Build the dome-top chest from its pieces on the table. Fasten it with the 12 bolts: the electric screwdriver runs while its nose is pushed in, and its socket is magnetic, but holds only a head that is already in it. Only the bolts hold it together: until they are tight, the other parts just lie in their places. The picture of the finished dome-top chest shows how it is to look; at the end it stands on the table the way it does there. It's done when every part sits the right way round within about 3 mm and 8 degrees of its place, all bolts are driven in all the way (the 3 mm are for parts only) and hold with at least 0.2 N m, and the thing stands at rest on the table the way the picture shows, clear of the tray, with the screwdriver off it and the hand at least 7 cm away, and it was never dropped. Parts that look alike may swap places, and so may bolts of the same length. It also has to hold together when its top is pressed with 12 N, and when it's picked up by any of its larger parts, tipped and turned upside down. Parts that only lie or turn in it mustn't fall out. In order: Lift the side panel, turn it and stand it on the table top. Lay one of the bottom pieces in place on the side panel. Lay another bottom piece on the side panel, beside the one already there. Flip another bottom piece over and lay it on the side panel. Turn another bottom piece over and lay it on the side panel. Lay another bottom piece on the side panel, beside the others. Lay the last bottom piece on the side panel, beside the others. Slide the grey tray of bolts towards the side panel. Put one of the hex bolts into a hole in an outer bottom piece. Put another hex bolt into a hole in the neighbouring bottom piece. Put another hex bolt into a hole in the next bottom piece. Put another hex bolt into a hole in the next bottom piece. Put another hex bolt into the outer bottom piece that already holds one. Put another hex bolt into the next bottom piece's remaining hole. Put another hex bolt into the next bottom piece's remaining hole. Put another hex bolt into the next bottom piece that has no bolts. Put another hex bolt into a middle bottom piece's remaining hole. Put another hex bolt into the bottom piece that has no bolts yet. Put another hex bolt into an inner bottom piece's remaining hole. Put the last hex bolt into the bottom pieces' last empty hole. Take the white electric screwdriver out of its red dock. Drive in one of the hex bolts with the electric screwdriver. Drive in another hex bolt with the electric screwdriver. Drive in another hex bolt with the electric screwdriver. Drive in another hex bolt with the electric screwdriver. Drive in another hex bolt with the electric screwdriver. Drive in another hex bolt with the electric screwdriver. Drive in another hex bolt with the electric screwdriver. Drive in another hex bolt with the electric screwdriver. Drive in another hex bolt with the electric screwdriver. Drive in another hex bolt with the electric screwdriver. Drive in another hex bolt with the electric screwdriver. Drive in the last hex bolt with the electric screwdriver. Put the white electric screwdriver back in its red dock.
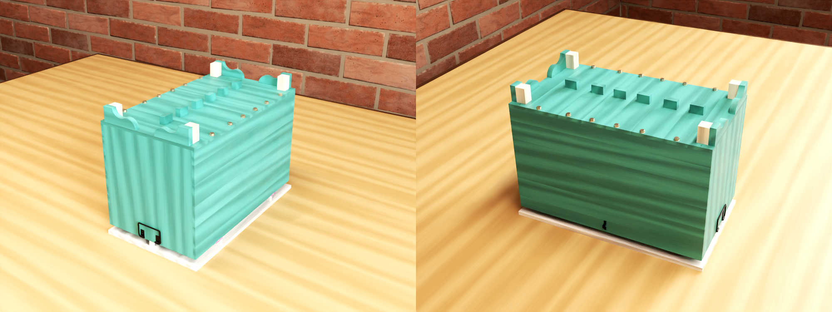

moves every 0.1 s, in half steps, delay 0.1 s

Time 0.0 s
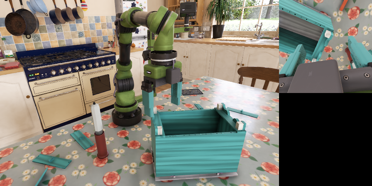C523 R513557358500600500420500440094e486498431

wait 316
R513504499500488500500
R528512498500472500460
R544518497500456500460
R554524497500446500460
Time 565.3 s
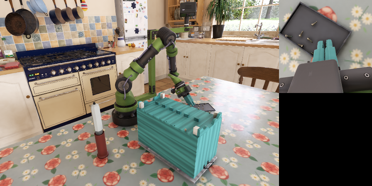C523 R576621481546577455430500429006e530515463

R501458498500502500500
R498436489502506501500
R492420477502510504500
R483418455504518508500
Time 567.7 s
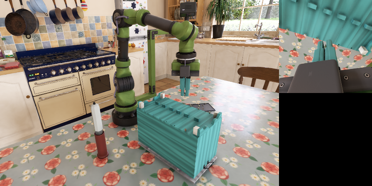C523 R539565398505600506406503534006e482493449

R451498422525526483500
R451500422526528482500
R451502422524528481500
R450508423525528479500e480526423
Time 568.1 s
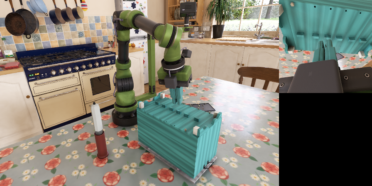C523 R528564381520595523416505553006e483496436

R452514427527528477500
R467530441527526477500
R482542460525522479500
R501542486521514485500
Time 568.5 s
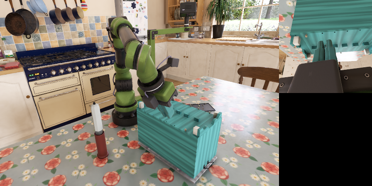C523 R519568365540585535429505570006e479503419

R512534507513506492500
R513520512507500498500
R505508506
hold
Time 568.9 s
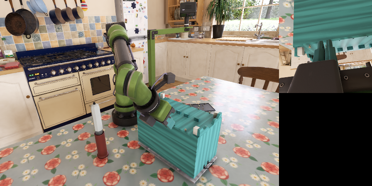C523 R520575365548577541434502575006e478506413

hold
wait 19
R502500501
R508504506
R516506512
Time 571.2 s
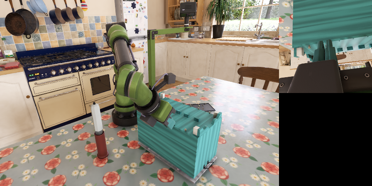C523 R520575365548577542433501575006e478506413

R515508511
R508508506
R503506502
R500504503
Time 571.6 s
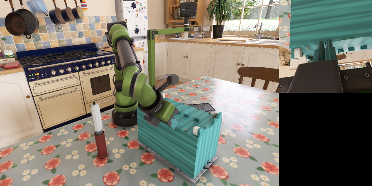C523 R523577367548577542433501574006e479506414

hold
R500502500
R501502498
hold
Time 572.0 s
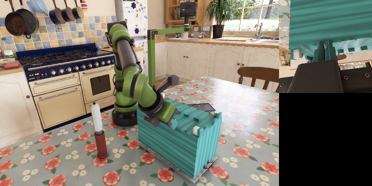C523 R523577367548577542433501575006e479506414

hold
R500500503
R500502503
R499502502
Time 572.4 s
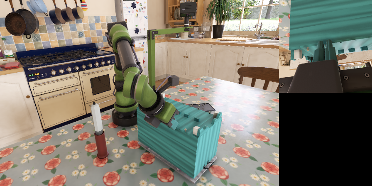C523 R523577367548577542433501575006e479506414

R497502500
R497502498
hold
R501500498
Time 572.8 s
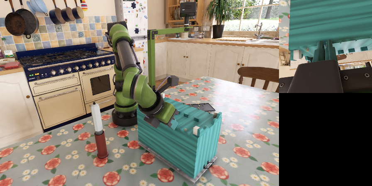C523 R523578367548577542433502575006e479506414

hold
R502502501
R500502503
R500500503
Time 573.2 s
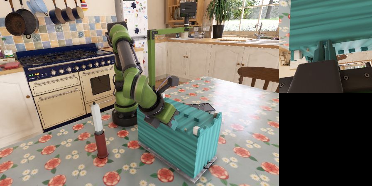C523 R523578367548577542433501575006e479506414

R497500500
hold
R498502499
R500504500
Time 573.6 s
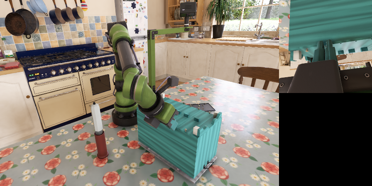C523 R523578367549577542433502575006e479506414

hold
hold
hold
hold
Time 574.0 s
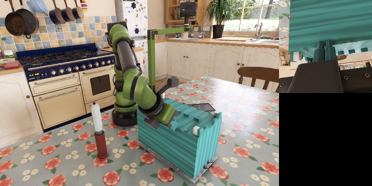C523 R523578367548577542433501575006e479506414

hold
hold
hold
hold
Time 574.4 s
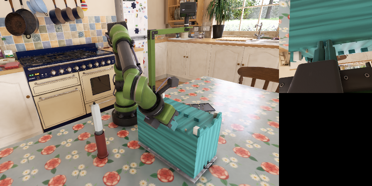C523 R523578367548577542433501575006e479506414

hold
hold
hold
hold
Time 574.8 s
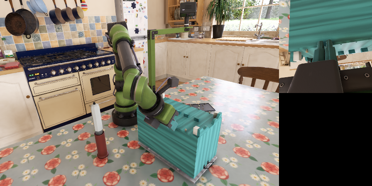C523 R523578367548577542433501575006e479506414

hold
hold
hold
hold
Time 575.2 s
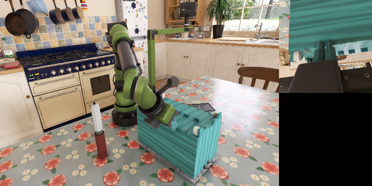C523 R523578367548577542433501575006e479506414

hold
hold
hold
hold
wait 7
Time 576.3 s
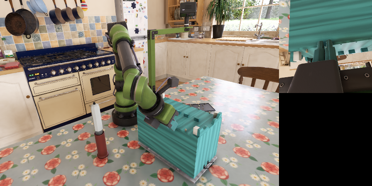C523 R523578367548577542433501575006e479506414

hold
hold
hold
hold
hold
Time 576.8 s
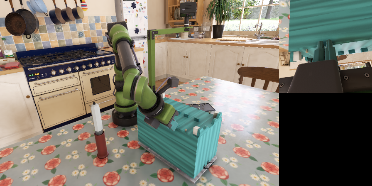C523 R523578367548577542433501575006e479506414

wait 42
R500500500500500500514
R500500500500500500504
hold
hold
hold
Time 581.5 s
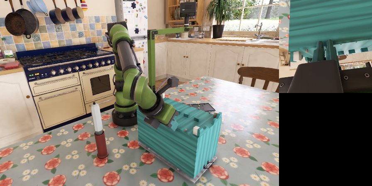C523 R523578367548577542433501575010e479506414

hold
hold
hold
hold
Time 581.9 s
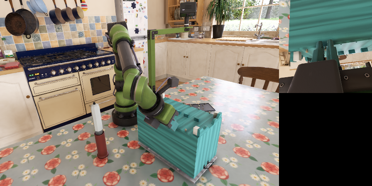C523 R523578367548577542433501575010e479506414

hold
hold
hold
hold
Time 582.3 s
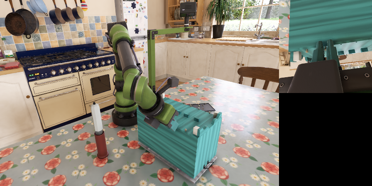C523 R523578367548577542433501575010e479506414

hold
hold
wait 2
R500498497
R495482494
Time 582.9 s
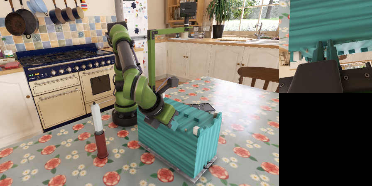C523 R523578367548577542433501575010e479506414

R490464493
R493442502496496505500
R501430518493492512500
R521440543489488522500
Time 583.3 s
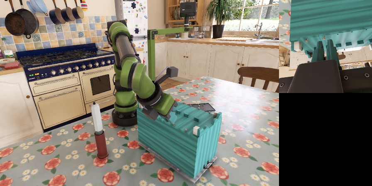C523 R521569367546579541432501573010e479505416

R537464564484484528500
R547484579482482531500
R550494581480482530500
R550500581480482530500
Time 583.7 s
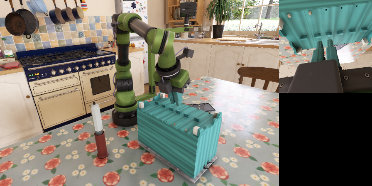C523 R529562381524591535425495565010e483498429

R550504581480484527500
R551510579479484525500
R552514578479484525500
R555516577479484522500
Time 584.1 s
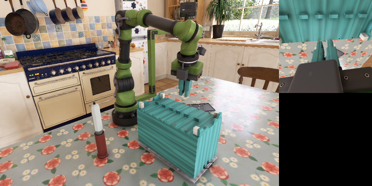C523 R540564399502598521419489557010e486495441

R553518576477486521500
R553522576477486518500
R553528576478484516500
R553532576479484515500
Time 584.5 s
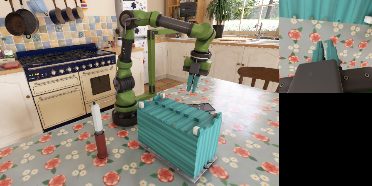C523 R551568415486599504414486550010e490495445

R553534576479486512500
R555536577480486510500
R555538577480486507500
R553540576482486504500
